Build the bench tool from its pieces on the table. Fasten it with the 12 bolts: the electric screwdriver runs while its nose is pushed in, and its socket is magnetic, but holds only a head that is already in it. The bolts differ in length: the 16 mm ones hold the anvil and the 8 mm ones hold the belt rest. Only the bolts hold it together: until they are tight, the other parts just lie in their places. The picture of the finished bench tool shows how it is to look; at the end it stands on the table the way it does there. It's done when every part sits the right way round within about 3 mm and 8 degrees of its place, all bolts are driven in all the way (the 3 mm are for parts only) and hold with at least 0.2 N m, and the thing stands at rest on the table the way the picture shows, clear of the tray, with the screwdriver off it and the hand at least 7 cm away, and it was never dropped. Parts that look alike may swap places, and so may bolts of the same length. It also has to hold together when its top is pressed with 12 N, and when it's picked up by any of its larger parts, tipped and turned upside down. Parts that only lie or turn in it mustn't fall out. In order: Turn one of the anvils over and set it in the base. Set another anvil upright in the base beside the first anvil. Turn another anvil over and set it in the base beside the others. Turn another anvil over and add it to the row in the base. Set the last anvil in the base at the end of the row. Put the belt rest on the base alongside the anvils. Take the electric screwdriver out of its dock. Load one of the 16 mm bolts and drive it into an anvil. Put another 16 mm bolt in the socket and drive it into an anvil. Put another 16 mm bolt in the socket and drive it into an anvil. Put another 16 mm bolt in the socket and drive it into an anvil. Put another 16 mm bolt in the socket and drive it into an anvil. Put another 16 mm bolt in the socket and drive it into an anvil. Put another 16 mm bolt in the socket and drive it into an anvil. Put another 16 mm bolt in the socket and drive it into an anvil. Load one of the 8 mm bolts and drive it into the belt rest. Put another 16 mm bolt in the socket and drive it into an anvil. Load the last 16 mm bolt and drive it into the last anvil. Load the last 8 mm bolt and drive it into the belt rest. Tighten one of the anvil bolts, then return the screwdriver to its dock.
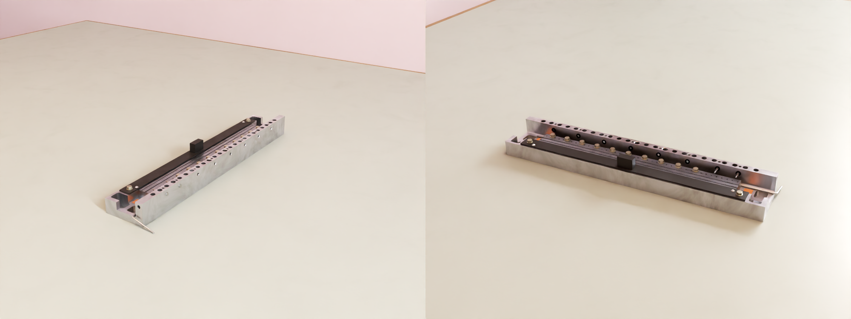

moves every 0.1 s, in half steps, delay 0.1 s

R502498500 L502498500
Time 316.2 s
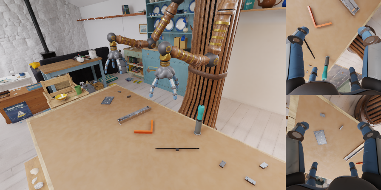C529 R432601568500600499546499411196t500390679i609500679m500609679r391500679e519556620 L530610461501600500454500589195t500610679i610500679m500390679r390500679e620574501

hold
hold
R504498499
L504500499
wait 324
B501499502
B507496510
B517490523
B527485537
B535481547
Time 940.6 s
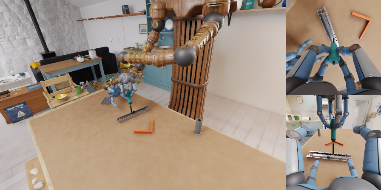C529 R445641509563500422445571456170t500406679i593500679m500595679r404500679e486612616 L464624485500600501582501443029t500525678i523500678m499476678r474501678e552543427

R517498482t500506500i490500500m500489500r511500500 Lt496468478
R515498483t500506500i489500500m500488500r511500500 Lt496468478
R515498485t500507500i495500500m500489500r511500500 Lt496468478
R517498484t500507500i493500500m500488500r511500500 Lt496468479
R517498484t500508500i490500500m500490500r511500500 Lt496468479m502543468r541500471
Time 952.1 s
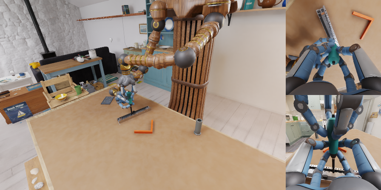C529 R465645484563499422446571455035t500471678i529501677m501525677r475499678e495617606 L464628485500600501582501442029t500525678i523500678m499476678r474501678e552546428

R500506502m486461471r542513470 L502504500t496468479
Lt496468479
Rt501531481 Lt496468479
Rt501531481 Lt496468479
Rt501531481 Lt496468479
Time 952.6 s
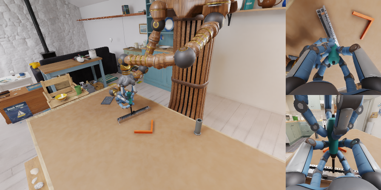C529 R465645484563499422446571455035t500471678i529501677m501525677r475499678e495617606 L464628485500600501582501442029t500525678i523500678m499476678r474501678e552546428

R500506502t501531481 Lt496468479
Rt501531481 L504504499t496468479
Rt501531481m485461471 Lt496468479
Rt501531481i461483472 Lt496468479
Rt501531481 Lt496468479
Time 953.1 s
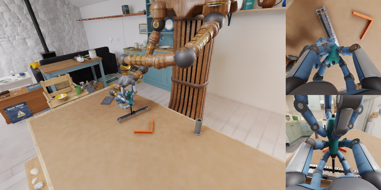C529 R465645484563499422446571455035t500471678i529501677m501525677r475499678e495617606 L464628485500600501582501442029t500525678i523500678m499476678r474501678e552546428

Rt501530481r541514470 Lt496468479
R498506502t501530481 Lt496468479
Rt501531481 Lt496468479r541501472
Rt501531481r541514471 L502504498t496468479r539500474
Rt501531481 Lt496468479r541501472
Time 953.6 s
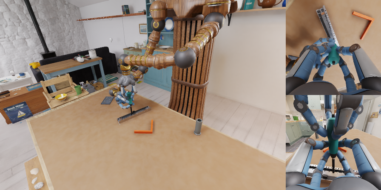C529 R465645484563499423446571455035t500471678i529501677m501525677r475499678e494617606 L464628485500600501582501443029t500525678i523500678m499476678r474501678e552546428

Rt501531481 Lt496468479r542501471
Rt501531481m484461471 Lt496468479
Rt501531481 Lt496468479r541501472
Rt501531481 Lt496468479
Rt501531481i461482472r541515471 Lt496468479
Rt501531481 Lt496468479
Rt501531481 Lt496468479
Rt501531481 Lt496468479
Rt501531481e608536354 Lt496468479e565834699
Rt501531481 Lt496468479
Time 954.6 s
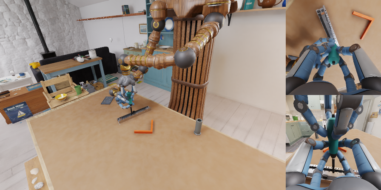C529 R464645484563499423445571455035t500471678i529501677m500525677r475499678e495617606 L464628485499600501581501442029t500525678i523500678m499476678r474501678e552546428

R513518505t500530482i461499474m502460472r544502468 Lt500468480i458499468r542499468
L536526486t500468480r542498469
hold
Lr542499471
Rr542501469 Lm501543468
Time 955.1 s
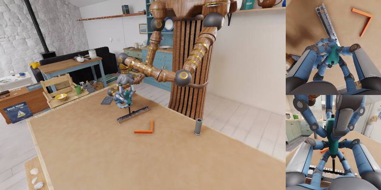C529 R462643482564498423444567451034t500471677i527503676m502525677r476499678e503620591 L462626484499600500581501441029t500525677i523500678m499476678r474500677e557583450

Ri459498472m495461472r539502471
Rr537503473 Li458500468
Ri458497471m493463473r536505474 Lr542499470
Li459501470
Ri458496471m493463473
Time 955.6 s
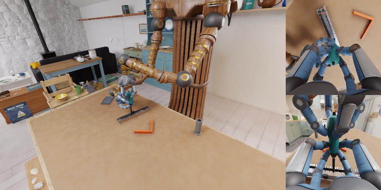C529 R465646484563500422445570455030t500474676i528504677m506523677r480496676e509621588 L464628485499600501582501442029t500524677i522498678m497476678r473502678e560588453

Ri457495470m492462472r535506475 Lm505543469r542497470
hold
Rr535507475
Rt501527484i458494470 Lr543498469
Rt501527484m491462473 Li459502470
Rt501527484r535508476
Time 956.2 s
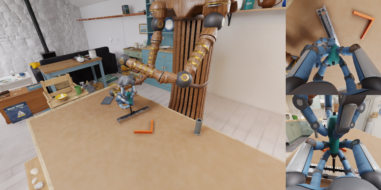C529 R465646484563500422445570455030t500474676i528504677m506523676r480496676e509621588 L464628485499600501582501443029t500524677i522499678m498476678r474501678e560588453

Rt501527483i457494469m491462472
Rt501527483
Rt501527483m490462472r535509475
Rt501527483i457493469
Rt501527483r534509476
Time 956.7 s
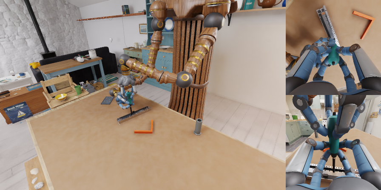C529 R465646484563500422445570455030t500474677i528504677m506523676r480496676e509621588 L464628485499600501582501443029t500524677i523499678m499476678r474501678e560588453

Rt501527483
Rt501527483r534510476 Lr543498469
Rt501527483i457493468m489462472 Li459502470
Rt502527483
Rt502527483i457492468r534511476
Rt502527483
Rt502527483
Rt502527483
Rt502527483m488462472 Li460503470m503544468
Rt502527483r534512476 Lt499470481r543497468
Rt502527483i456491467r533512477 Lt499470481
Rt502527483r533513477 Lt499470481
Rt502527483 Lt499470481
Rt502527483 Lt499470481
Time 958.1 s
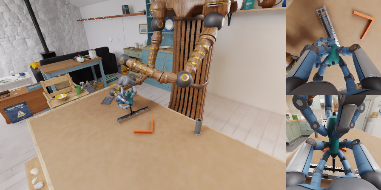C529 R465646484563500422445570455030t500474677i528504676m505523676r480497676e509621588 L464628485499600501582501443029t500524678i523500678m499476678r474500677e560588453

Rt502527483m487462472
Rt502527483r533514477 Lt499470481
Rt503527483 Lt499470481i460502471
Rt503527483i456490466 Lt499470481
Rt503527483 Lt499470481
Rt503527483r533515477 Lt499470481
Rt503527483m486462472 Lt499470481
Rt503527483 Lt499470481
Rt503527483 Lt499470481
Rt503527483 Lt499470481
Rt503527483r533516478 Lt499470481
Rt503527483i456489466 Lt499470481
Rt503527483m485462472 Lt499470481
